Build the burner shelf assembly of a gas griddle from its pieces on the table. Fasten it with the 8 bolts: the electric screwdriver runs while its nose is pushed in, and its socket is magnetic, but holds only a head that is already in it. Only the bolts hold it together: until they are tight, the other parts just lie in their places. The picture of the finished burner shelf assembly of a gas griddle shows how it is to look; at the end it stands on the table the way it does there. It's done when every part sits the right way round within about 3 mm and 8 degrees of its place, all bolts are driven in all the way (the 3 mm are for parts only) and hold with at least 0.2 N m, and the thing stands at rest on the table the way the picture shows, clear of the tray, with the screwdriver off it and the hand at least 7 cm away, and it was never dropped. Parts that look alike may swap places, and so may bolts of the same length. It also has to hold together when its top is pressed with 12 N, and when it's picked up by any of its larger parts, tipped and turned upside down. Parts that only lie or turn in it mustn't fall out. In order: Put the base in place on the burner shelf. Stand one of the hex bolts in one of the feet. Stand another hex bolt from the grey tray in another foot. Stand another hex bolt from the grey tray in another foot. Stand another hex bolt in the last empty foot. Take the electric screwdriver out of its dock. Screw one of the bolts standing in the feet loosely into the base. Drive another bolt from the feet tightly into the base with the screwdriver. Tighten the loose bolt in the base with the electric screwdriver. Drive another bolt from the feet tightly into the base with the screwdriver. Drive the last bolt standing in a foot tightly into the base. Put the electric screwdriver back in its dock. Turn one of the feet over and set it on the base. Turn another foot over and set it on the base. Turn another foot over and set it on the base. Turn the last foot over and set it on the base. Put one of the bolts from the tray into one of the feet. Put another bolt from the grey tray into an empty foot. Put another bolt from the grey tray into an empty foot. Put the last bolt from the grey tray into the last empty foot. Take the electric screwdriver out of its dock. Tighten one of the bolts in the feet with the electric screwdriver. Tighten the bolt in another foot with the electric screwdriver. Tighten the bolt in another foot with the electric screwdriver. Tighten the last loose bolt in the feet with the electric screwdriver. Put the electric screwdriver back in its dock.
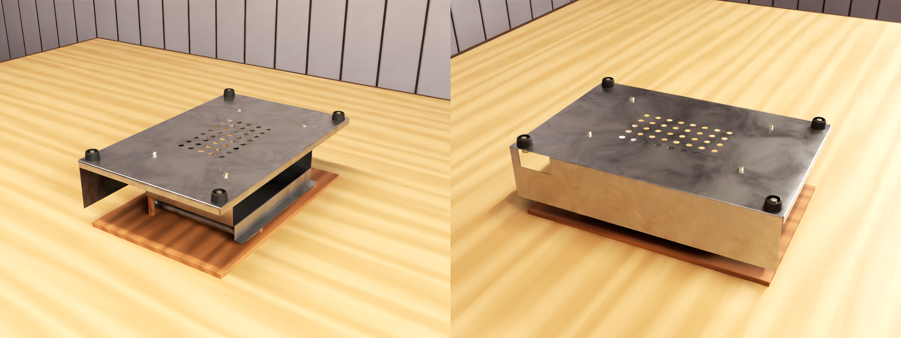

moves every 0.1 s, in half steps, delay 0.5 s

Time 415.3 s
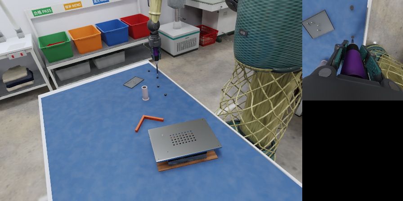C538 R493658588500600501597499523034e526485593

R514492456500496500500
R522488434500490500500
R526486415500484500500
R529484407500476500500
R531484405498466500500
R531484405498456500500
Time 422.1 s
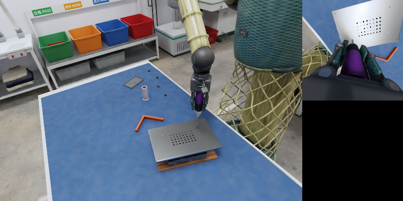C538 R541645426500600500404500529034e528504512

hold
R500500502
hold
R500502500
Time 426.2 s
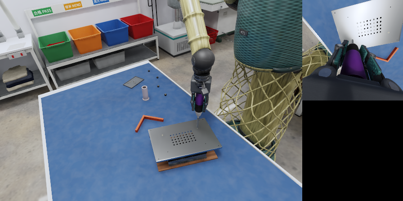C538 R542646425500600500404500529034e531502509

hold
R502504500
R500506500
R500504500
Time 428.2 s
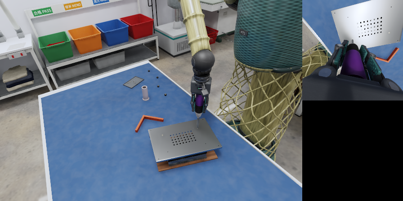C538 R542647425500600500404500529034e531503508

hold
hold
hold
R500506500
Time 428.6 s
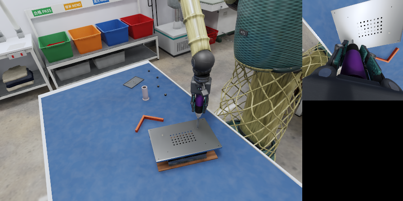C538 R542647425500600500404500529034e531503508

hold
R500508500
hold
hold
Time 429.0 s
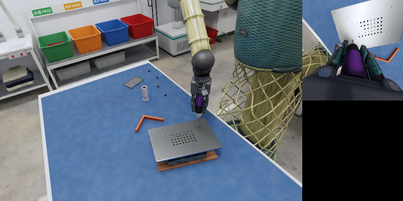C538 R542647425500600500404500529034e531503508

hold
hold
hold
hold
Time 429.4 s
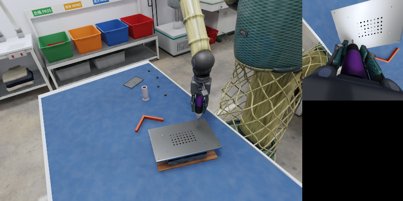C538 R542648425500600500404500529034e531503508

hold
R500508500
hold
hold
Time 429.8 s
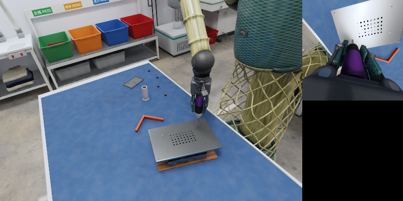C538 R542648425500600500404500529034e531503508

hold
hold
hold
hold
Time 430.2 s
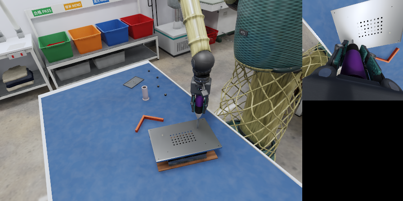C538 R542648425500600500404500529034e531503508

hold
hold
R500508500
hold
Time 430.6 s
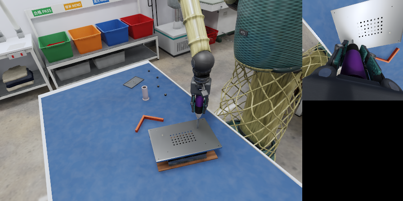C538 R542648425500600500404500529034e531503508

hold
hold
hold
hold
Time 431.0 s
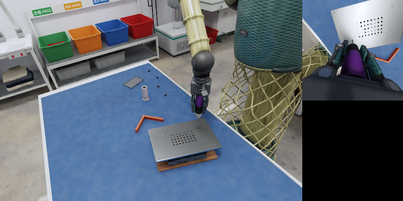C538 R542648425500600500404500529034e531503508

Re507498491
hold
R502506500
hold
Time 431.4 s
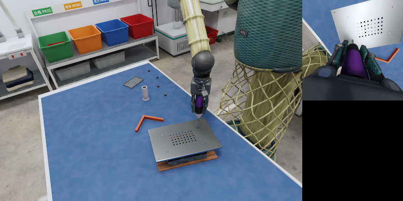C538 R542648425500600500404500529034e531504508

hold
hold
hold
hold
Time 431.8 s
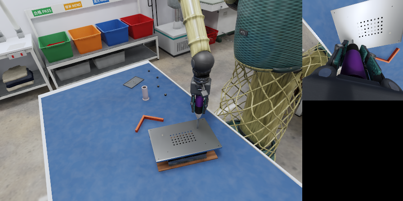C538 R542648425500600500404500529034e532503507

hold
hold
hold
hold
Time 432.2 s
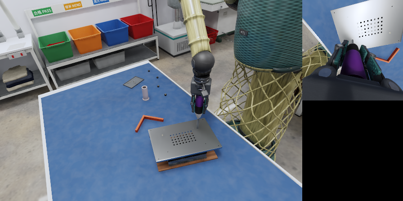C538 R542648425500600500404500529034e532503507

hold
hold
hold
hold
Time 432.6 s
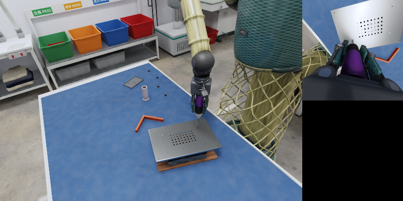C538 R542648425500600500404500529034e532503507

hold
hold
hold
hold
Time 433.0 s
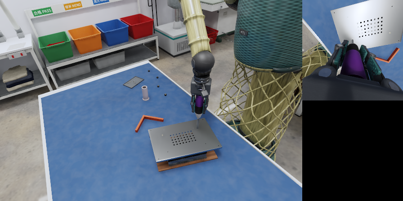C538 R542648425500600500404500529034e532503507

hold
hold
hold
hold
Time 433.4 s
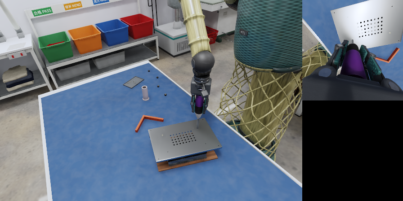C538 R542648425500600500404500529034e532503507

hold
hold
hold
hold
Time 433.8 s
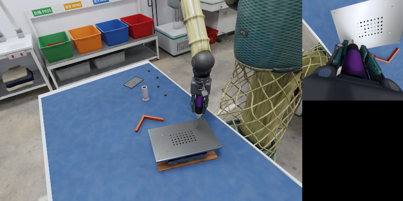C538 R542648425500600500404500529034e532503507

hold
hold
hold
hold
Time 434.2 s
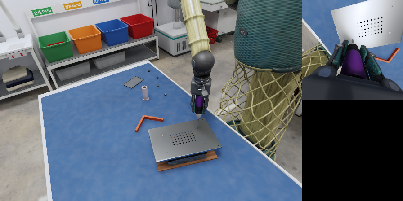C538 R542648425500600500404500529034e532503507

hold
hold
hold
R500504500
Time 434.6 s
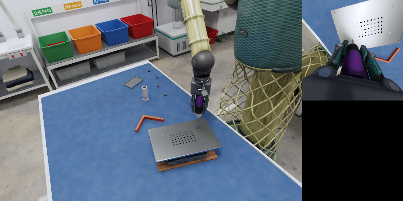C538 R542648425500600500404500529034e532503507

R500500500e492508505
R500498500e485512510
R500498500e483512512
R500498500
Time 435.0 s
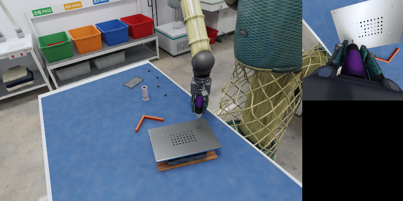C538 R542648425500600500404500529034e532503507

R500498500e491508507
R500496500
hold
R500494500
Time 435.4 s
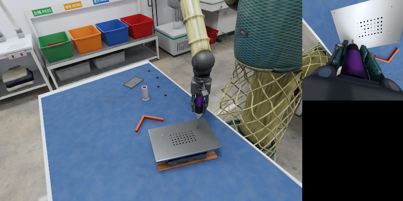C538 R542647425499600500404499529034e531504508

R502492500
R502490500
R500490500
R500490500
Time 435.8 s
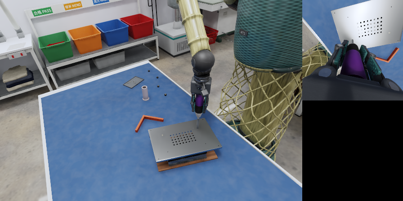C538 R542647425500600500404500529034e528505510

R500486500
R496480500
R486476499500502500500
R467476495500508500500
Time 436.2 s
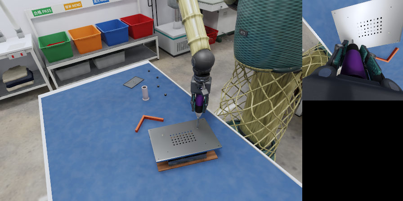C538 R542646425500600500404500529034e529505510

R437484490500522500500
R412492485500534500500
R402498482500542500500
R402500482500546500500
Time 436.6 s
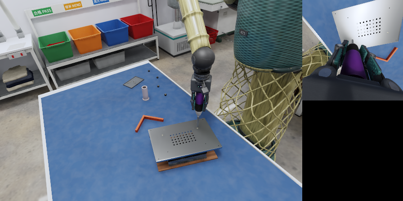C538 R541644425500600500404500529034e529503512

R402498483500546502500
R406498485500538502500
R418498486500522502500
R439500490498510502500
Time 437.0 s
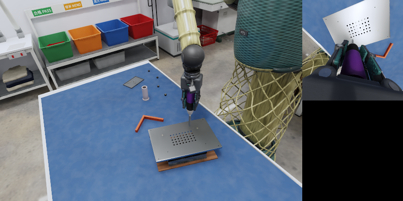C538 R528640423500600500410500543034e526505514

R465508493
R488512497
R498508500
hold
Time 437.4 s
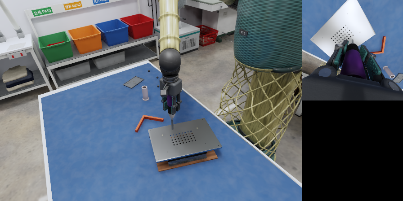C538 R507641419500600501429500570034e523511514

hold
hold
hold
hold
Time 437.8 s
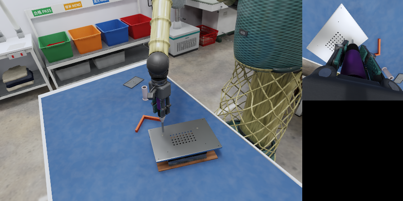C538 R498643418500600500432500573034e520515513

hold
hold
hold
hold
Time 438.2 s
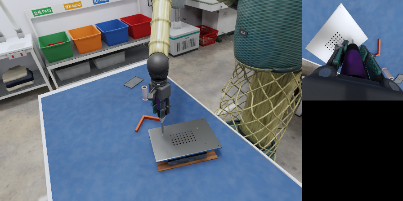C538 R498643418499600500432500573034e520515513

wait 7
R499502494
R497508488
R497508490
hold
R502496500500500500500
hold
hold
hold
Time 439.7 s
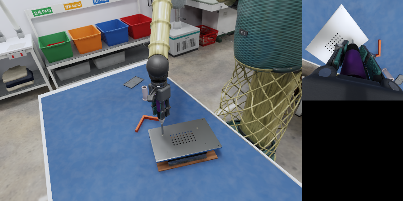C538 R497645416499600500432500573034e520517512

hold
hold
R500500500
R500502500
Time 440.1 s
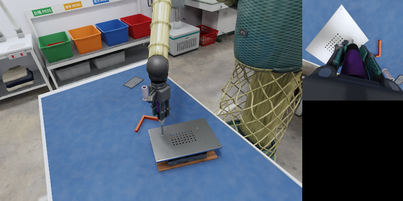C538 R497645416500600500432500573034e520518512

R500502500
R502500500
R502500502
hold
R500502502
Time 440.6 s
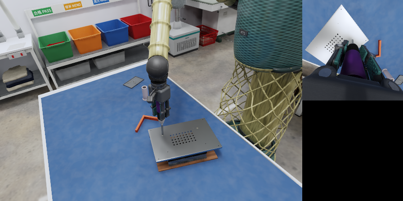C538 R497646416500600500432500573034e520518512

R500502500
hold
R500500498
hold
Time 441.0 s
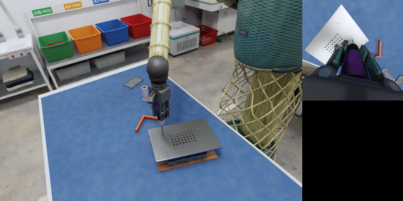C538 R497646416499600500432500573034e520518511

R502500500
hold
hold
R500500502
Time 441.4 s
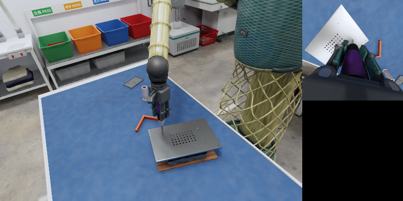C538 R497646416499600500432500573034e520518511

hold
hold
hold
hold
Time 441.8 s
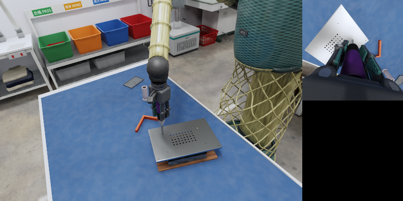C538 R497646416499600500432499573034e520518511

Re513494485
Re513494485
R502502500
R500504500
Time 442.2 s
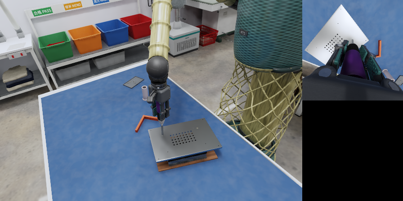C538 R497646416499600500432500573034e520518512

R500506500
hold
hold
R500506502
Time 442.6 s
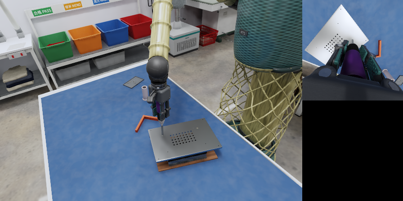C538 R497646416499600500432500573034e521517511

hold
R500506500
hold
R500506500
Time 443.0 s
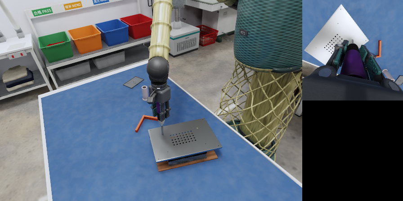C538 R497646416499600500432499573034e521517510

hold
hold
R500506502
hold
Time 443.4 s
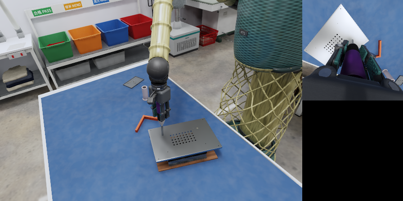C538 R497647416499600500432499573034e521518510

R500506500
R500506500502500498500
hold
hold
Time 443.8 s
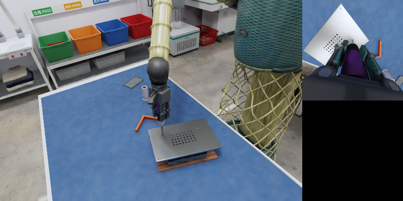C538 R497647416499600500432499573034e521518510

R500506502
R500508502
hold
hold
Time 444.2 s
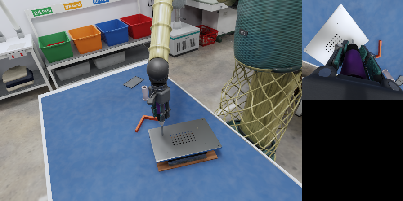C538 R497647416499600500432499573034e521518510

hold
hold
R502508500
hold
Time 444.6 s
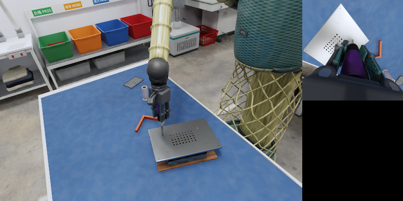C538 R497648416499600500432499573034e521518510

hold
R500506502
hold
Re513494485
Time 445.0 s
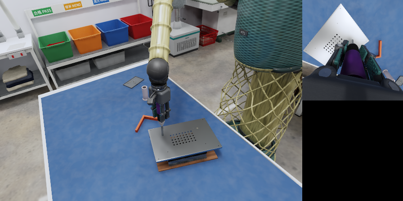C538 R497648416499600500432499573034e521518510

hold
hold
hold
R500508502
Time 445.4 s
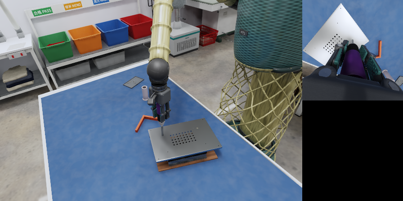C538 R497648416499600500431499572034e521518510

hold
hold
R502508500
hold
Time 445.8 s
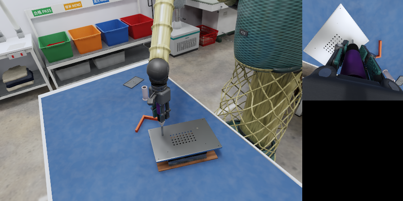C538 R497648416499600500432499573034e523517508

hold
hold
hold
R502510502
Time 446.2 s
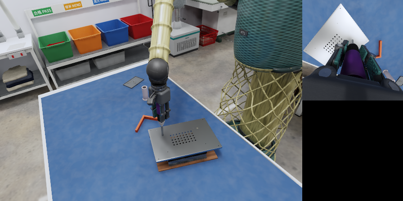C538 R497648416499600500432500573034e523517508

hold
hold
hold
hold
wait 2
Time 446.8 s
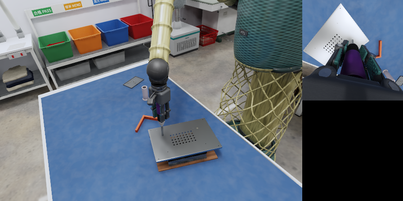C538 R497648416499600500432499573034e523517508

hold
hold
hold
hold
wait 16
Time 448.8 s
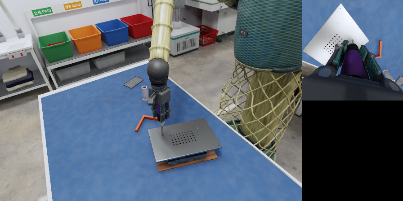C538 R497648416499600500432499573034e523517508

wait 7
R500506500
R500502500
R502500502
R502498502
hold
R500500500
R500498502
hold
R502496502
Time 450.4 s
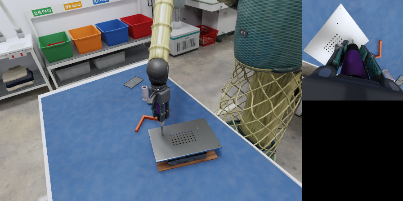C538 R497648416499600500432499573034e523516508

R502494500
R502492500
R500488500
R502484502
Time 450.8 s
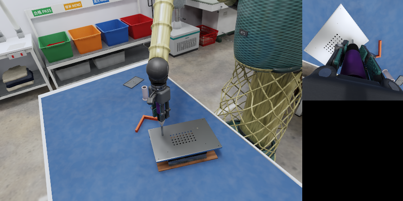C538 R497647416499600500432500573034e523516509

R502482502
R501480510
R502476524
R505482552
